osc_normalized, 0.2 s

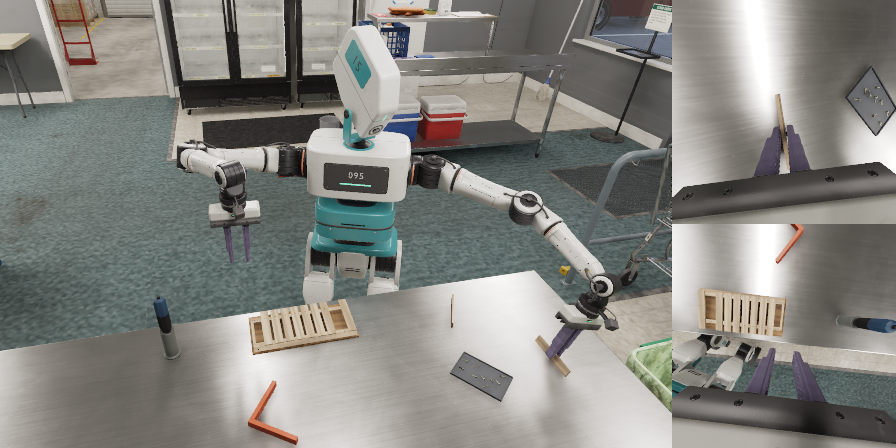R 431 -299 263, 0 0 -100, 32 -95 0, 32. L 443 623 20, 11 -28 -95, 34 -89 31, 12. Base. Camera 1392 60 1035, -83 -8 -55, -11 99 3

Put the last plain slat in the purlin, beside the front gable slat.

[0.000, 0.000, 0.000, 0.000, 0.000, 0.000, 0.50, -0.003, 0.013, 0.005, -0.004, -0.002, -0.002, 0.68, 0.000, 0.000, 0.000]
